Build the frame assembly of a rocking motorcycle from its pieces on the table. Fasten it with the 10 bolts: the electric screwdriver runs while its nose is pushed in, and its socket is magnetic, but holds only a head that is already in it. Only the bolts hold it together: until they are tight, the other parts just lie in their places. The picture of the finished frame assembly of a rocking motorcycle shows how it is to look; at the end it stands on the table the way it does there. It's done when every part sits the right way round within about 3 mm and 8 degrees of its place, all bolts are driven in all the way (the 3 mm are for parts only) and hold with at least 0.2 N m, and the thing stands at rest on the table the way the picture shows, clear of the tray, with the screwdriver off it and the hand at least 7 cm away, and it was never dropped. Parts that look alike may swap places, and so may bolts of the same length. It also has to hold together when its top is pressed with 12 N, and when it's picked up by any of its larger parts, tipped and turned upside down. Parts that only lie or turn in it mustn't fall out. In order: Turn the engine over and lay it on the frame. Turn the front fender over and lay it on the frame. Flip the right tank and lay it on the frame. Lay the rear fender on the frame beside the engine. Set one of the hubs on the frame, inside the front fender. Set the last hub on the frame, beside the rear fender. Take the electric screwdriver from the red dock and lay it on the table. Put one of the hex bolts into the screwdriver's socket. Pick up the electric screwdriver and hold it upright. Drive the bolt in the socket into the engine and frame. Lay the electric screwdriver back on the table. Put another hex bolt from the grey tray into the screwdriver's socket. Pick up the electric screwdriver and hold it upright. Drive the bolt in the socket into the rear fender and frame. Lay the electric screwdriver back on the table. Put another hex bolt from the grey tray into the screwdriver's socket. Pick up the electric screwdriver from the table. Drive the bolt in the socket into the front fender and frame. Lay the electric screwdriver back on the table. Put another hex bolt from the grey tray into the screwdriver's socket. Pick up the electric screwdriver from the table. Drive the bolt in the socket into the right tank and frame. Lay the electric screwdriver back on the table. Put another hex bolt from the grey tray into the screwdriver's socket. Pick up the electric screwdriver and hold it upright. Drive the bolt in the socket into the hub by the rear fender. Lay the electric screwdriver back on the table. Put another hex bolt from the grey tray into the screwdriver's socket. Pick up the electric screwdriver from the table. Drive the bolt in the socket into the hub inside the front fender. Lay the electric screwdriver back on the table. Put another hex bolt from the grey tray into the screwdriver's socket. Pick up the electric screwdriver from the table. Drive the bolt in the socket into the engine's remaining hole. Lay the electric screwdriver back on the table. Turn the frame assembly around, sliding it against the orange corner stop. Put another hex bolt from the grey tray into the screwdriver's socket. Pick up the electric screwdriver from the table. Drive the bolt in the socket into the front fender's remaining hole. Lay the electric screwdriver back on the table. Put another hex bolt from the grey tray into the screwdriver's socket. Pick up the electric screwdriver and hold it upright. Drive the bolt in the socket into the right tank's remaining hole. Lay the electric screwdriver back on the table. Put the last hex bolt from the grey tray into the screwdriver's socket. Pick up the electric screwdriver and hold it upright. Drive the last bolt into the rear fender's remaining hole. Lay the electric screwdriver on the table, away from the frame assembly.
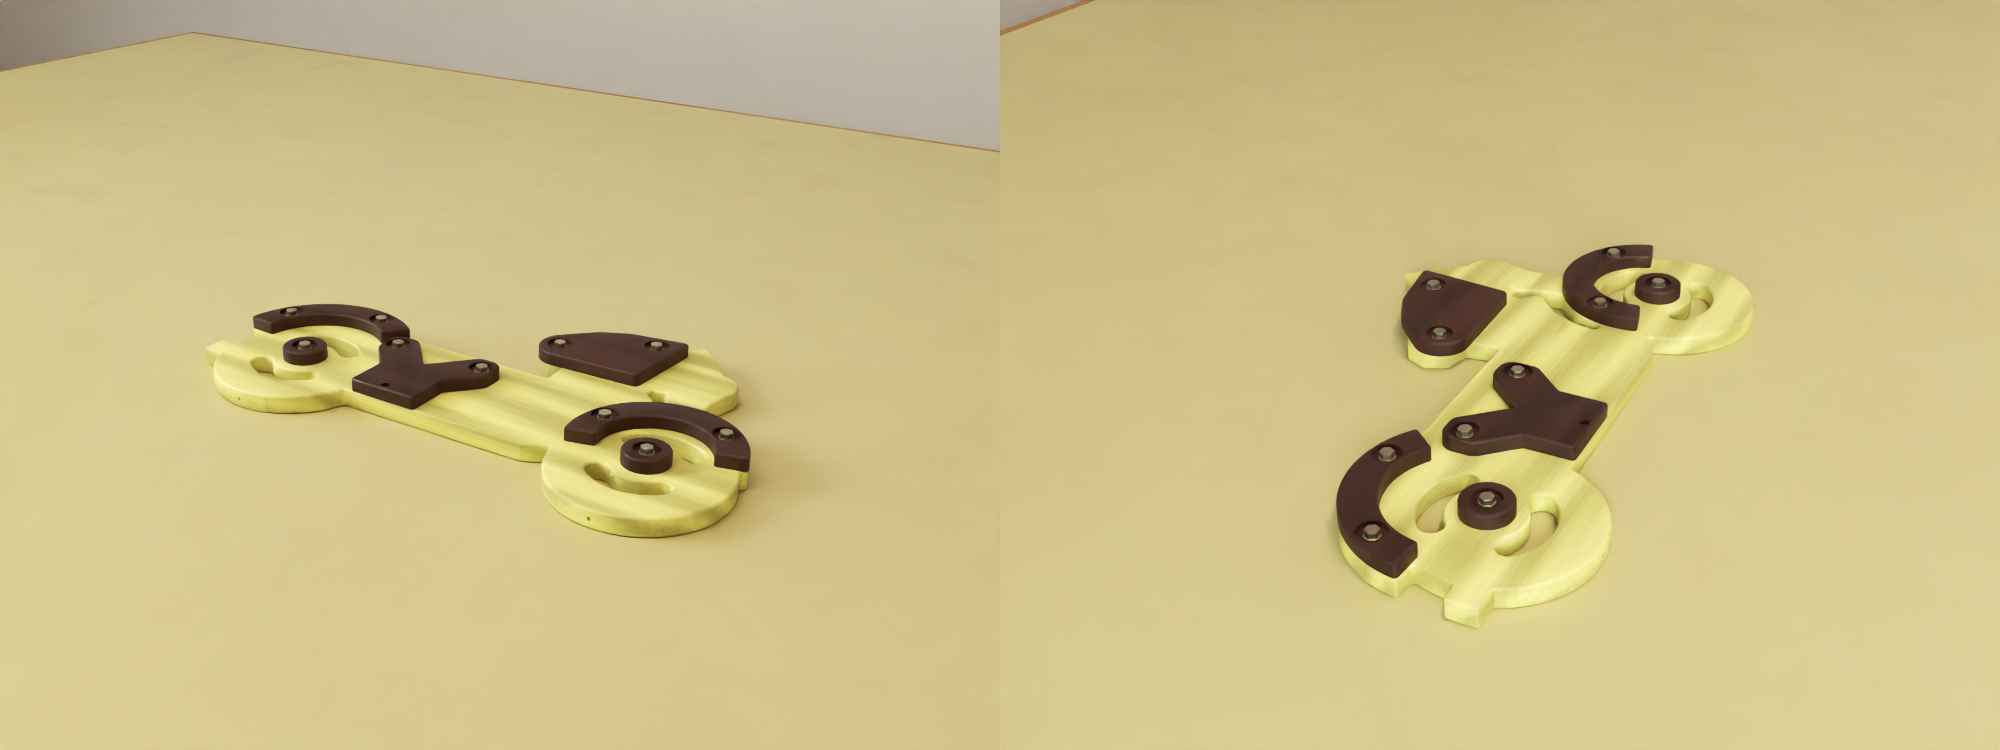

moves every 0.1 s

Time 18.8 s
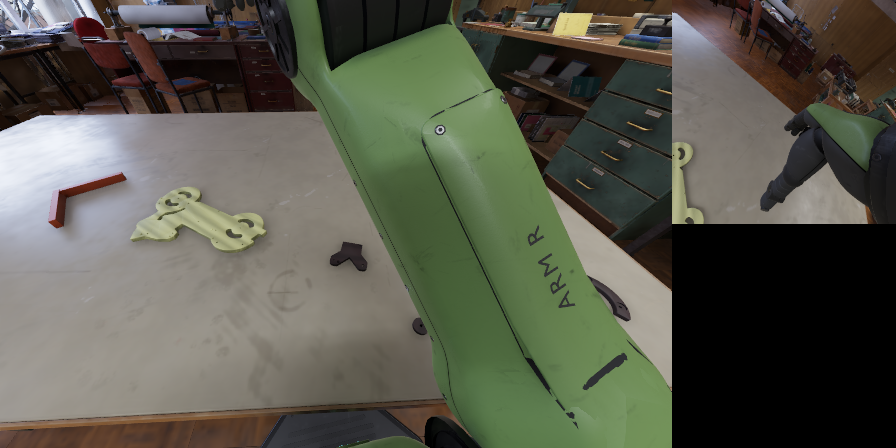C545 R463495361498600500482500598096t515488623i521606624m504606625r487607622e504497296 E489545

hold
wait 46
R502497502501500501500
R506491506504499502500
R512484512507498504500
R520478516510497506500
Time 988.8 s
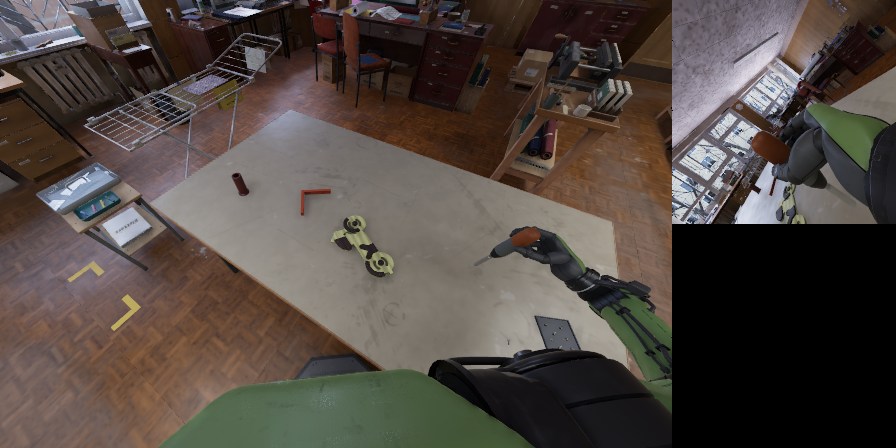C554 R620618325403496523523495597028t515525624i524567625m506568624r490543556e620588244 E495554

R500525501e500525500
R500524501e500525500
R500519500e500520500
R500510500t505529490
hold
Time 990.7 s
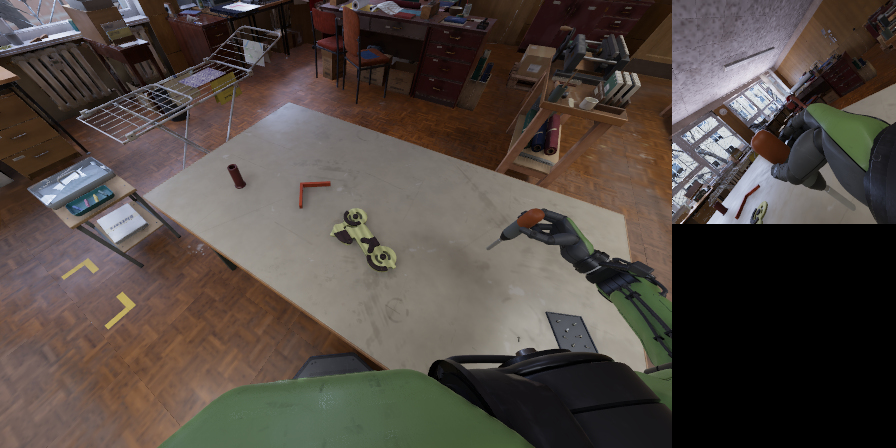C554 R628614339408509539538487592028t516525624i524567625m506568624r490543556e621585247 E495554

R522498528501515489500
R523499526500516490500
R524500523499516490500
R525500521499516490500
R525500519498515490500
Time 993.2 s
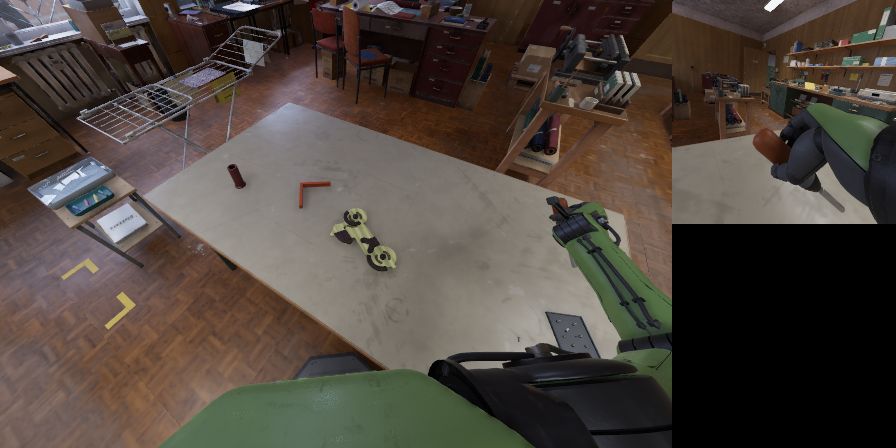C554 R672629356523580556592464513028t516525624i524567625m506568625r490543556e619587255 E495554

R500508493494517504500
R500508493494516505500
R499508492494516506500
R498508491493515507500
R497510490493515507500
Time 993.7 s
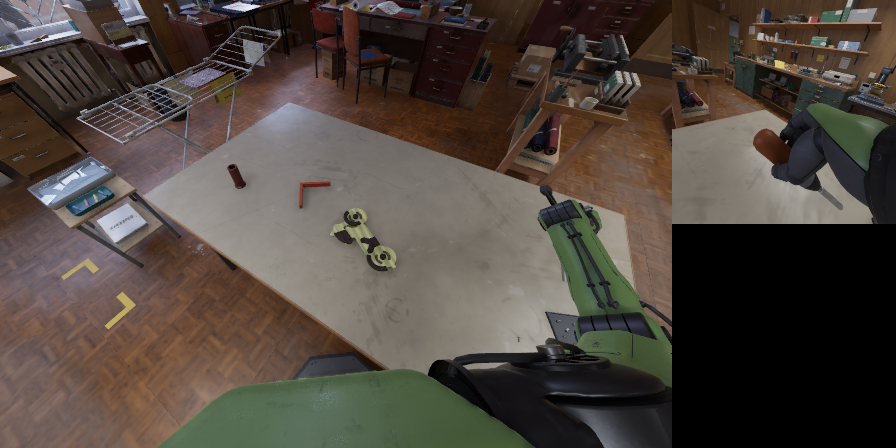C554 R672634351528588539596475489028t515525624i524567625m506568625r490543556e613594264 E495554

R496511490493514508500
R495512489492514509500
R492513488491513510500
R490515487490511510500
R487518485489510510500
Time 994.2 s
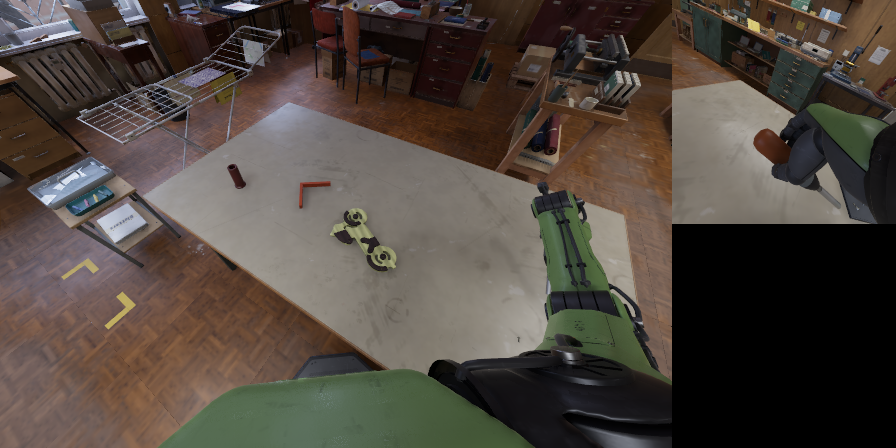C554 R668643345519596519594487470028t515525624i524567625m506568625r490543556e607596274 E495554

R484520484488509511500
R480523483487507511500t503529490
R476527482487505511500
R475529483489503509500
R478529486491501508500
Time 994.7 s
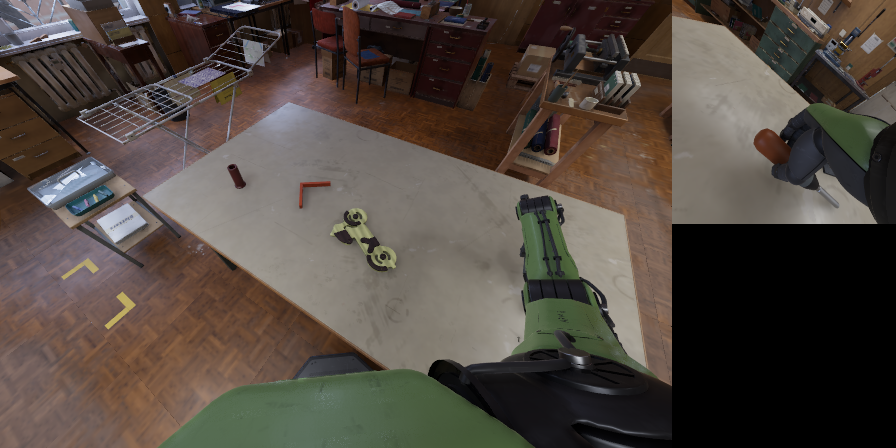C554 R657657336502600497592497462028t515525624i524567625m506568625r490543556e601599280 E495554

R485525491495500506500
R493519496
R498511498500500501500
hold
hold
hold
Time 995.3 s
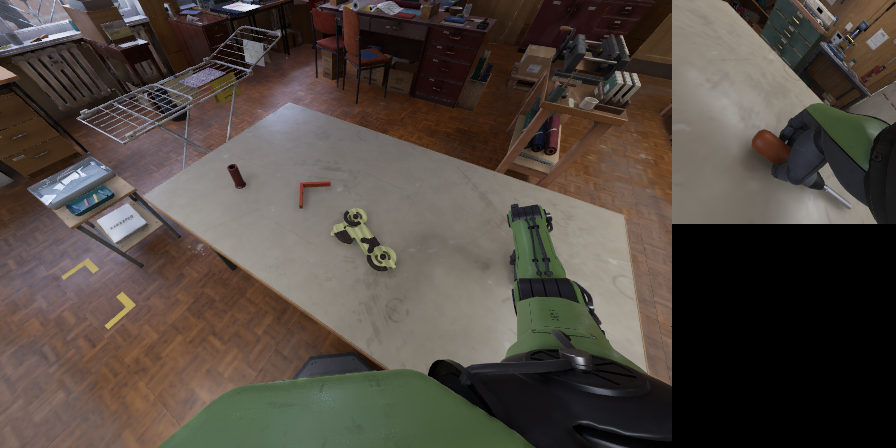C554 R654664334498600494593500462027t515525624i524567625m506568624r490543556e598601281 E495554

hold
hold
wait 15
R499501500t502526492i498488497m499487495
Rt501512497i499494499m500494498
Rt500499500i500501500m500501500
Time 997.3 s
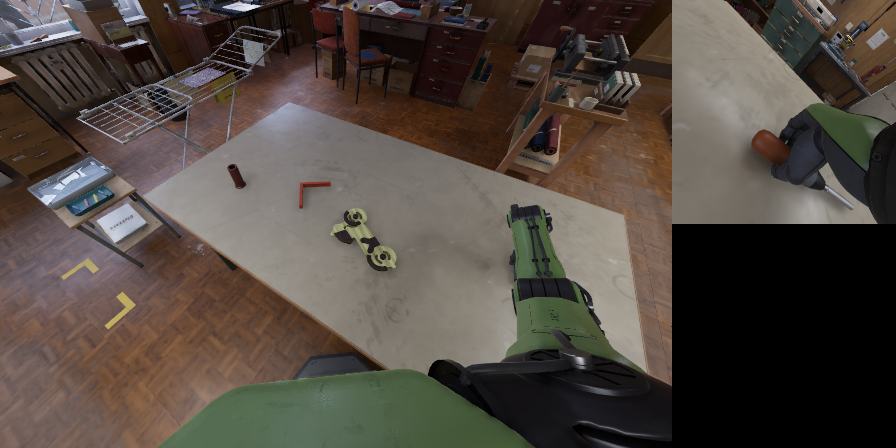C554 R654665334498600494592500462029t516524624i524568626m506568625r490543556e598601281 E495554

R500499500500500500500t500498500i500501500m500502500
Rt500497500i500503500m500503500
Rt500497500i500503500m500503500
Rt500491500i500509500m500509500r500499503
Rt500491500i500510500r500499505
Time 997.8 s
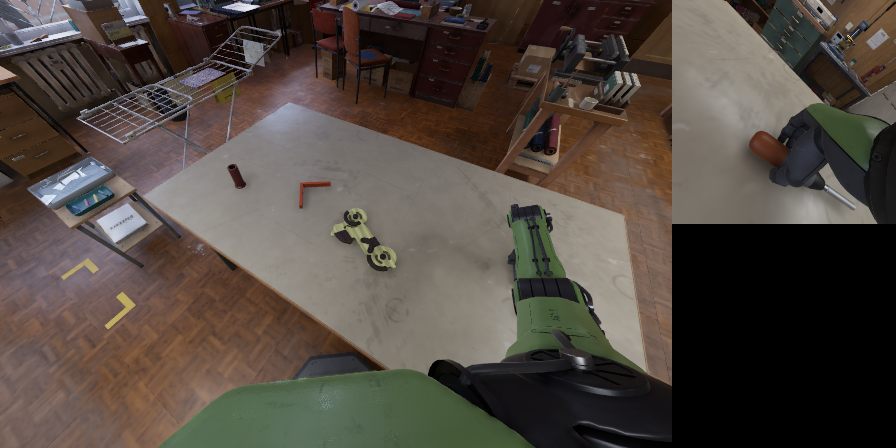C554 R654665334498600494592500462044t516517624i524575626m506576625r490542557e598601282 E495554

Rt499494500r500499505
Rm500503501r500499506
Rr500499505
R500495500m500501500r500499504
R500489501499500499500
